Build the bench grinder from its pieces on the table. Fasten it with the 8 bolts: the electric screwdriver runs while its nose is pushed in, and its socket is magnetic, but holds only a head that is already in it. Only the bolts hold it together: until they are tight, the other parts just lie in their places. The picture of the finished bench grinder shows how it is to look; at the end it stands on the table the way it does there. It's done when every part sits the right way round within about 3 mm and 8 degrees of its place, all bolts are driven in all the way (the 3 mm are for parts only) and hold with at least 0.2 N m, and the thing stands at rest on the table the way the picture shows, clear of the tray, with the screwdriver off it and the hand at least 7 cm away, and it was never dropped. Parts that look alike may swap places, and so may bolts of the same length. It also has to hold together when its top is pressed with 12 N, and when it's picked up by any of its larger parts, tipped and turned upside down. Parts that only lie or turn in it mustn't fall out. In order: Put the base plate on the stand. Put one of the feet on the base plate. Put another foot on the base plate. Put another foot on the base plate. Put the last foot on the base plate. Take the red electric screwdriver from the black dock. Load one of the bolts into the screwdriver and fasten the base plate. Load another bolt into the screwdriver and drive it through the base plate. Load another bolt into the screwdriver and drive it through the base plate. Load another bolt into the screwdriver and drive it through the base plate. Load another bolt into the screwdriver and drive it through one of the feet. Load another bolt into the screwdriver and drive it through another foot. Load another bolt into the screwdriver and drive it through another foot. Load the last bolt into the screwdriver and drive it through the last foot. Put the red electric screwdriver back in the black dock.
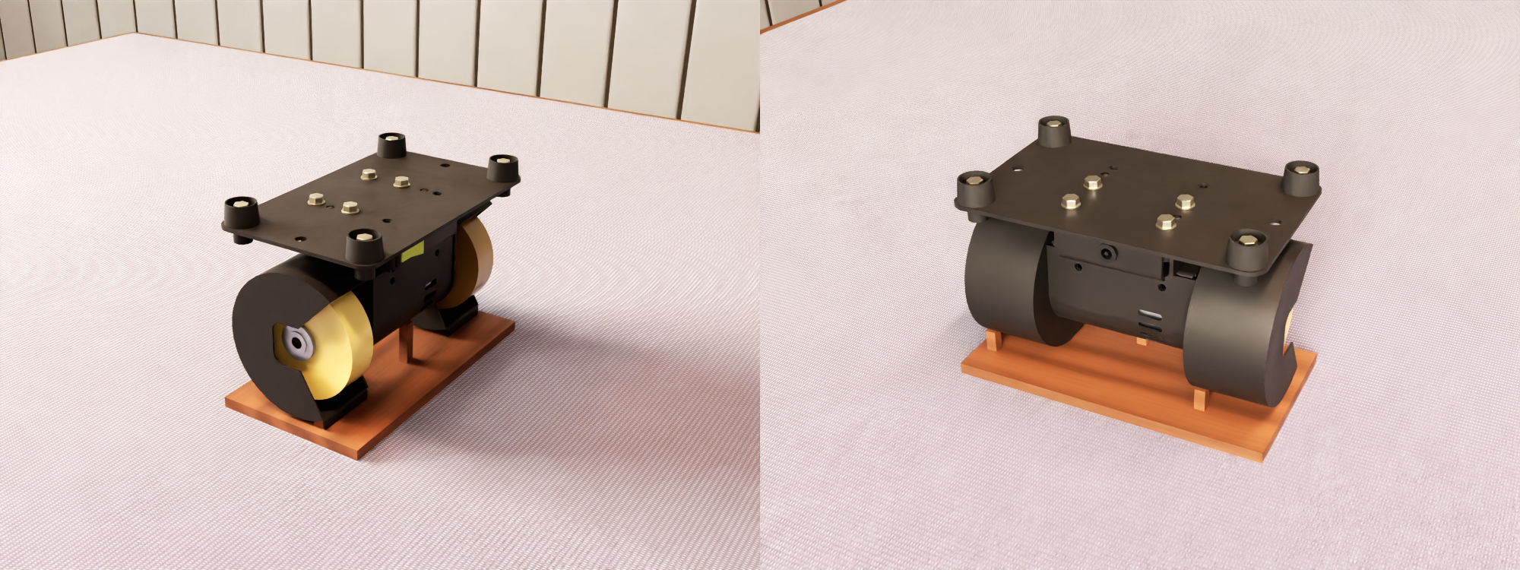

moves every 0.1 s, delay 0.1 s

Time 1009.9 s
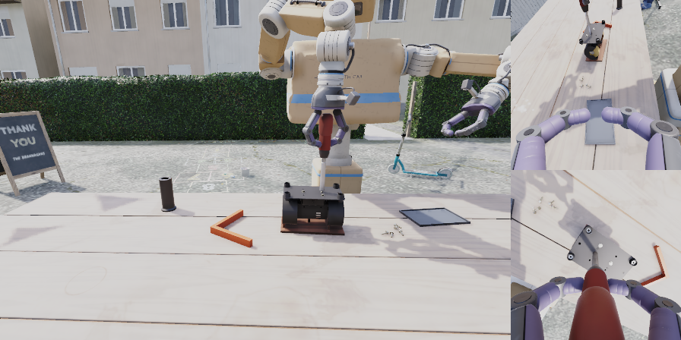C516 R543537417496600500410496457023t500480630i500519630e518451463 L638534436428566481489516598012t500515630i500486630e723487492

R499503502
hold
R498503502
hold
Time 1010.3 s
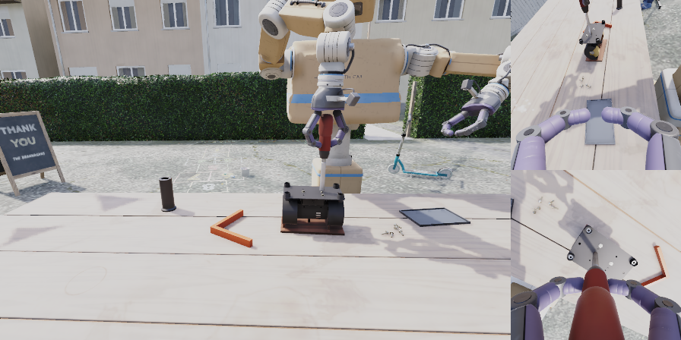C516 R543538417496600500410496457023t500480629i500519630e518451462 L638534436428566481489516598012t500515630i500486630e723487492

R499505502
R499506502
R499506502
R499507502i500478488
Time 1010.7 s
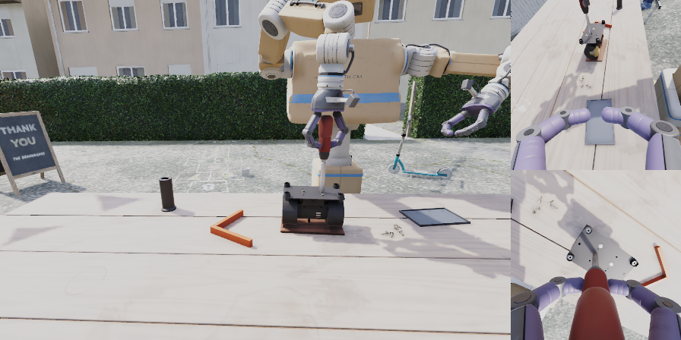C516 R543539417496600500410496457023t500480629i500520629e518452462 L638534436428566481489516598012t500515630i500486630e723487492

R499508502
R499508502i500478489
R499509502t500513494
R499510502
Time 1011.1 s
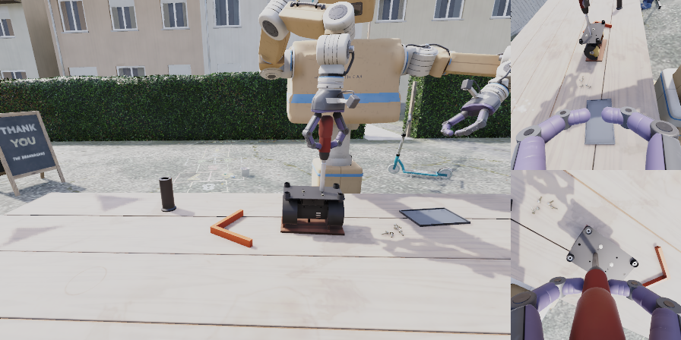C516 R544539417496600500410496457024t500480628i500520628e518452462 L638534436428566481489516598012t500515630i500486630e723487492

R498510502
hold
hold
hold
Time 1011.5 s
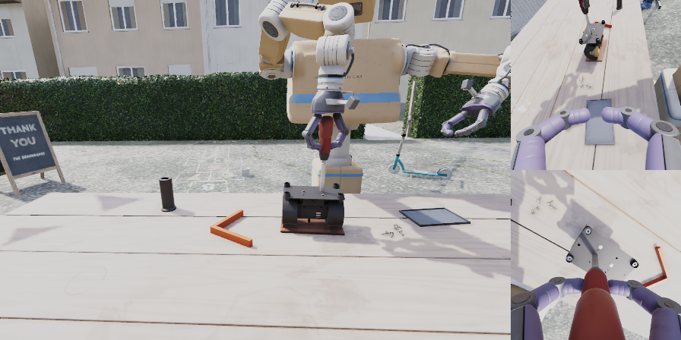C516 R543540417496600500410496457024t500480628i500520628e518453462 L638534436428566481489516598012t500515630i500486630e723487492

R498509503
hold
hold
hold
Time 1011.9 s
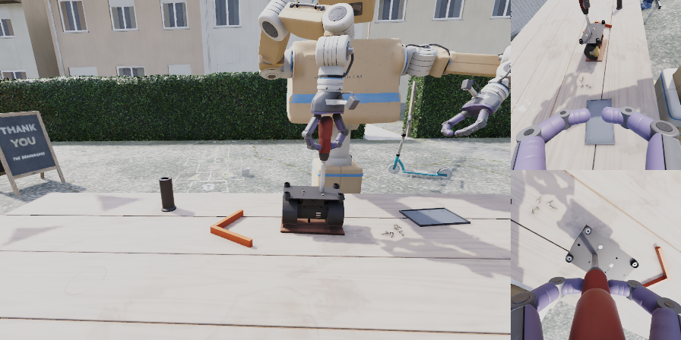C516 R543540417496600500410496457024t500479628i500520628e518453462 L638534436428566481489516598012t500515630i500486630e723487492

hold
hold
R499509503
hold
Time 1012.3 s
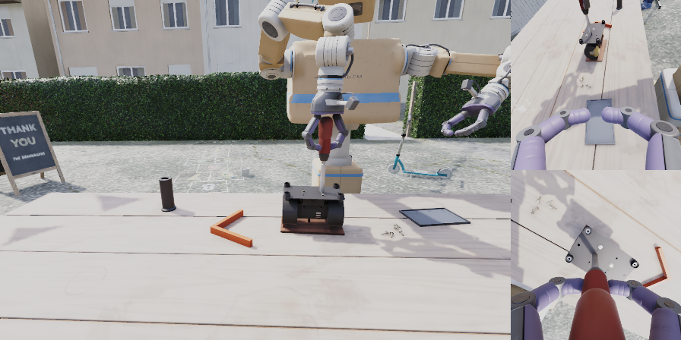C516 R543540417496600500410496457024t500479628i500520628e518453462 L638534436428566481489516598012t500515630i500486630e723487492

R499509503
hold
hold
R499509502
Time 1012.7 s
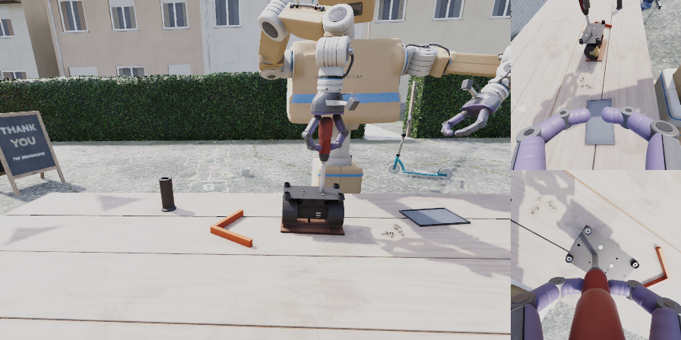C516 R543540417496600500410496457024t500479628i500520628e518453462 L638534436428566481489516598012t500515630i500486630e723487492

hold
hold
hold
hold
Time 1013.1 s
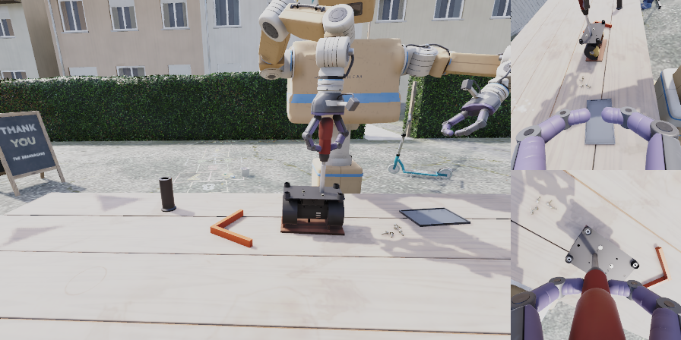C516 R543541416496600500410496457024t500479628i500520629e518453462 L638534436428566481489516598012t500515630i500486630e723487492

hold
hold
hold
R499507504501500500500
hold
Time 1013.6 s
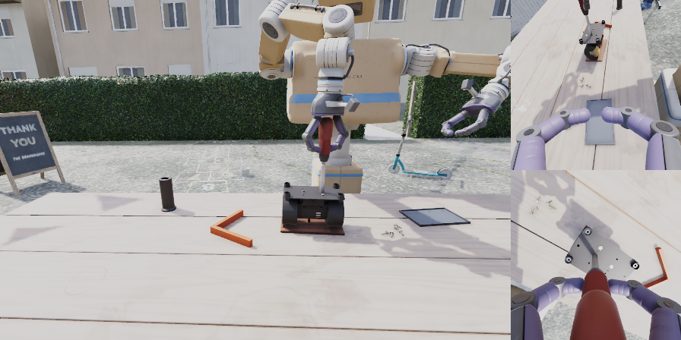C516 R543541416496600500410496457024t500479629i500520629e518453462 L638534436428566481489516598012t500515630i500486630e723487492

hold
hold
hold
hold
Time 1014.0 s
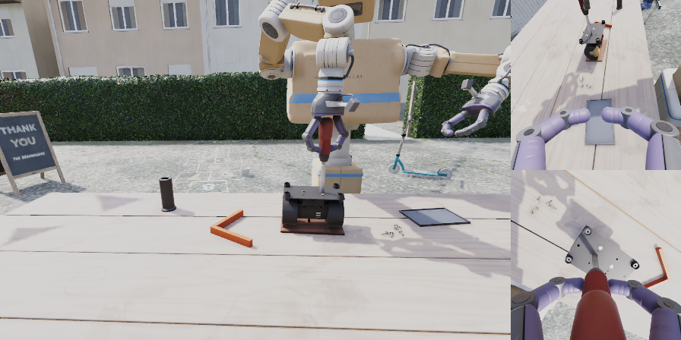C516 R543541416496600500410496457024t500480629i500520629e518453462 L638534436428566481489516598012t500515630i500486630e723487492

hold
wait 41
R499505503
R498503503
R499498503
